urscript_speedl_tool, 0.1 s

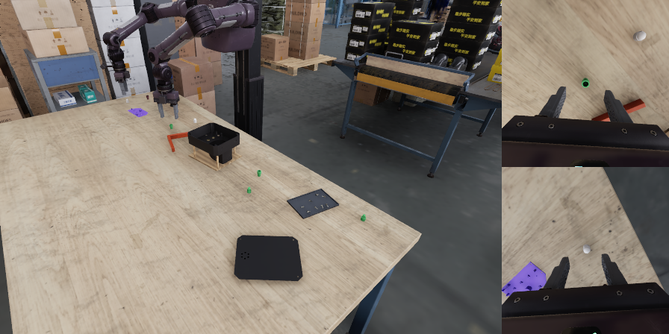R -741 563 1646, 0 100 1, -17 0 99, 53. L -394 563 1293, 0 100 0, 98 0 -18, 63. Base. Camera 1394, 1 55 83, 100 -1 0

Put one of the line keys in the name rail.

speedl(in_tool([-0.001, 0.003, 0.031, -0.02, 0.00, 0.01]), a=5) # right
rq_move(190) # right
speedl(in_tool([0.000, 0.002, 0.026, -0.03, 0.01, -0.01]), a=5) # left
rq_move(185) # left
set_base([0.000, 0.000, 0.00])
